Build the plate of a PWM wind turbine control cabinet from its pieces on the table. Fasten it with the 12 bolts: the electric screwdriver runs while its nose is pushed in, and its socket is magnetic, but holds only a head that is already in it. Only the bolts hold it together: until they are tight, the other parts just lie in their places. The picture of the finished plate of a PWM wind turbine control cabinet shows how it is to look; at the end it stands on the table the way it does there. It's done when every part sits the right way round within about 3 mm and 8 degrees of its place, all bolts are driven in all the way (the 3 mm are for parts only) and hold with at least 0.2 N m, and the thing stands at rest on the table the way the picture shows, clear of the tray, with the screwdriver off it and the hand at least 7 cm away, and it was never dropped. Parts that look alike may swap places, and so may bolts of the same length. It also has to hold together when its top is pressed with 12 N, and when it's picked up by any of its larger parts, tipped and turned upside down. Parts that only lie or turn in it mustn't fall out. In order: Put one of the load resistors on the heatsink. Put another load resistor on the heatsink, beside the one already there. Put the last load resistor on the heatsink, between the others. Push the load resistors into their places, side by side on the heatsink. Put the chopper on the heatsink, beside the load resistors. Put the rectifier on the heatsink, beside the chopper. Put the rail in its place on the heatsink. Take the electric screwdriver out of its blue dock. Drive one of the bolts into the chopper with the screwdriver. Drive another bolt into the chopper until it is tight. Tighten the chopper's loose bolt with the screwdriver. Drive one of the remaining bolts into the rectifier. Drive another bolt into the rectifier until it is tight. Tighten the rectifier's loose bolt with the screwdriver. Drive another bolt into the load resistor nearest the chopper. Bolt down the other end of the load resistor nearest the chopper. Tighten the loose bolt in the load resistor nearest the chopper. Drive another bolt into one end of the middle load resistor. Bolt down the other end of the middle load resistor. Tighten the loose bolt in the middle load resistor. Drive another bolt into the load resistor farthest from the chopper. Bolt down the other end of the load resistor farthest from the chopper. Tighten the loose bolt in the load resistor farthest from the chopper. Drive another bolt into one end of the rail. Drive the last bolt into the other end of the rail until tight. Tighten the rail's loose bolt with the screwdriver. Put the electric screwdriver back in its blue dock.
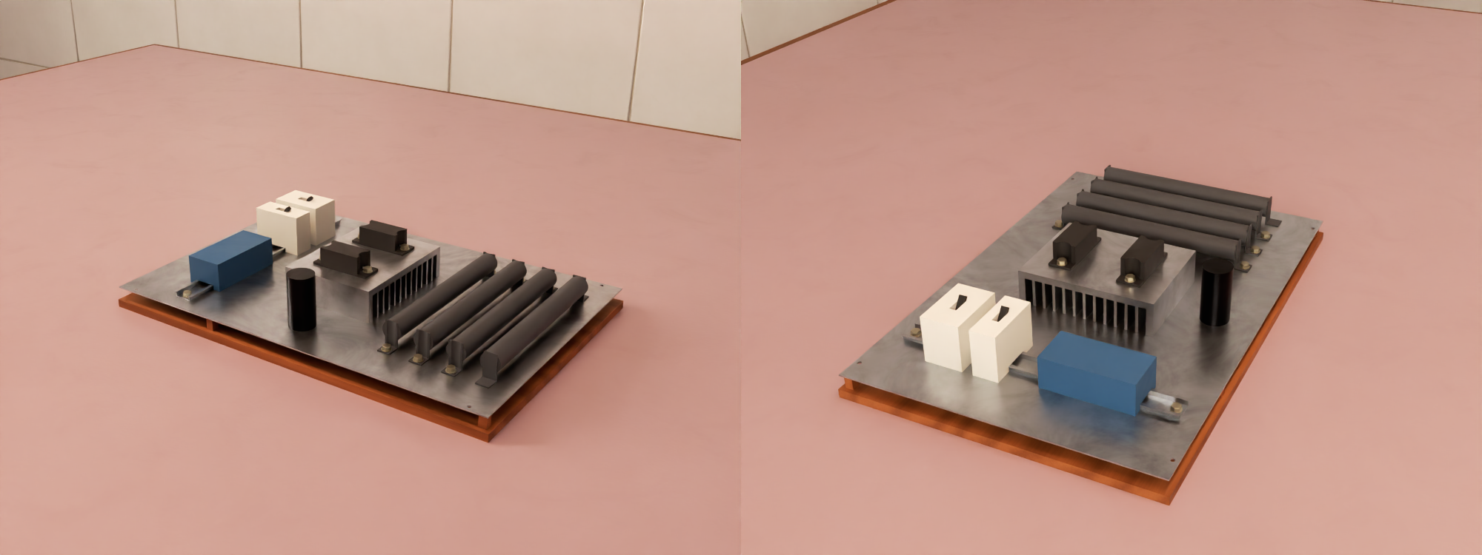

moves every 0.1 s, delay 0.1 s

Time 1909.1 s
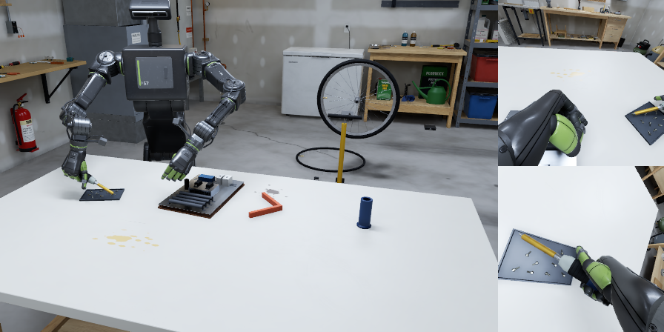C521 R336668642503587550465547419000t564597577i521532576m506529565r489531568l473538570e308619706 L418656621438577514509490599000t521456580i517453624m506456574r490460566l478462560e480594706

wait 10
R500495500499499500500
R498487500498497502500
R496480499497494504500
R495479498496491507500
R495480497496489509500e495489494
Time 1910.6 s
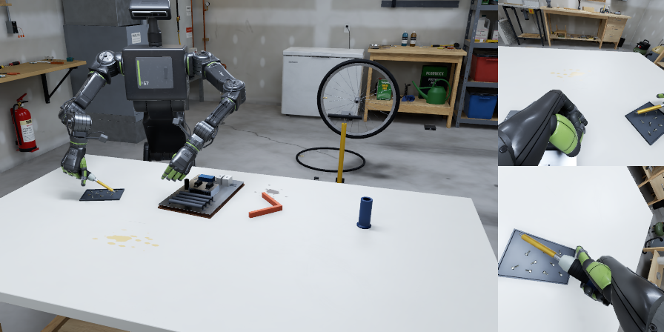C521 R335664642498588548467544417000t564597577i521532576m506529565r489531568l473538570e307618706 L418656621438577514509490599000t521456580i517453624m506456574r490460566l478462560e480594706

R495481496495488510500
R495482495494487510500
R497483495494487510500
R498483495495487510500
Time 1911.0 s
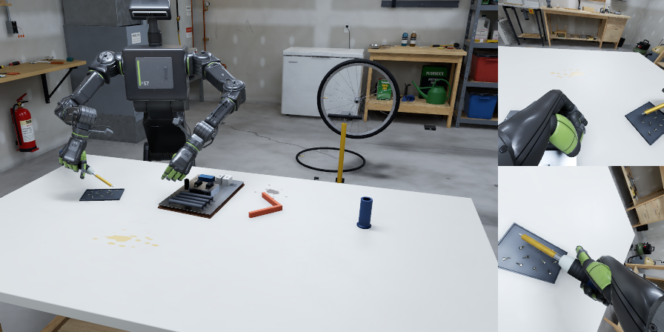C521 R332657639477589539477534409000t564597577i521532576m506529565r489531568l473538570e304614704 L418656621438577514509489599000t521456580i517453624m506456574r490460566l478462560e480594706

R499483496495486510500
R500483497494487510500
R501484497494487510500
R502485497495487510500
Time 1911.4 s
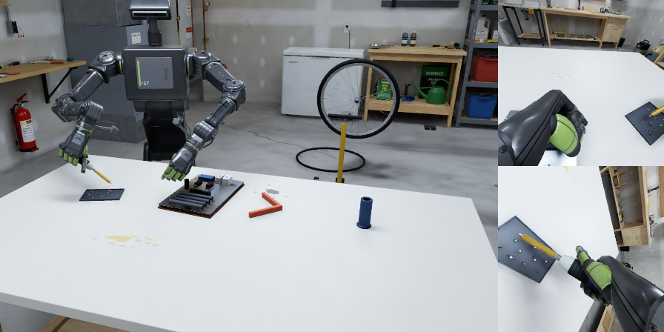C521 R330650637456586525492524403000t564597577i521532576m506529565r489531568l473538570e302612703 L418656621438577514509490599000t521456580i517453624m506456574r490460566l478462560e480594706

R503485498495487510500
R504484499494487510500
R505484499494487510500
R506484500495487509500
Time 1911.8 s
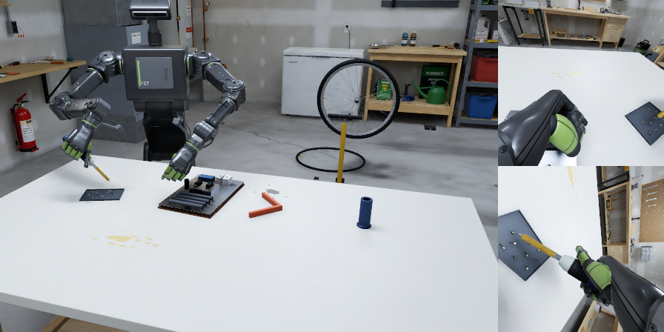C521 R331644634440580507508516402000t564597577i521532576m506529565r489531568l473538570e300609703 L418656621438577514509490599000t521456580i517453624m506456574r490460566l478462560e480594706

R506485501495486509500
R507486501495486510500
R508486502495487510500
R508486503495487510500
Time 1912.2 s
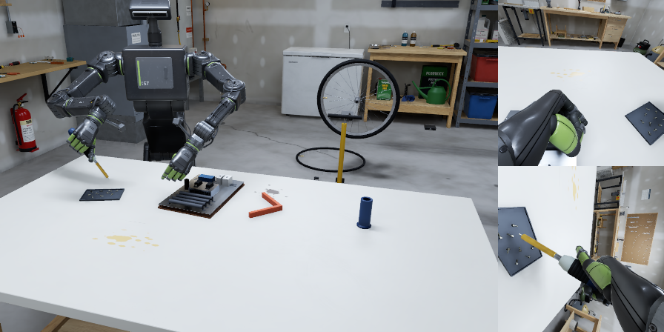C521 R333638633429569488527511404000t564597577i521532576m506529564r489531568l473538570e298607703 L418656621438577514509490599000t521456580i517453624m506456574r490460566l478462560e480594706

R508487504495487510500e494492500
R509487504494487509500
R510487505494487509500
R510488507495487510500m500502495
